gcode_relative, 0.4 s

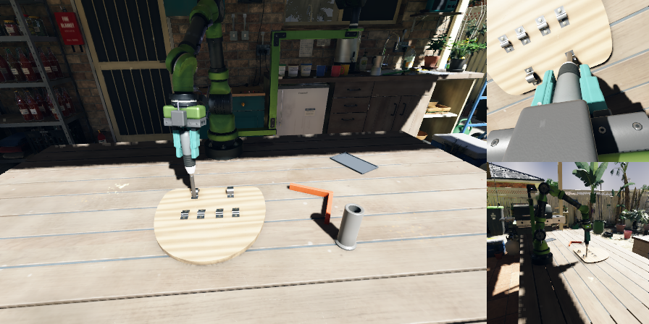R 352 -87 167, 15 -5 -99, -24 -97 1, 32. Camera 906 29 422, -88 5 -47, 7 100 -2

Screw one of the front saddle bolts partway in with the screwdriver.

G91 G1 X0.0 Y0.0 Z0.0 A0.0 B0.0 C0.0 S0.4
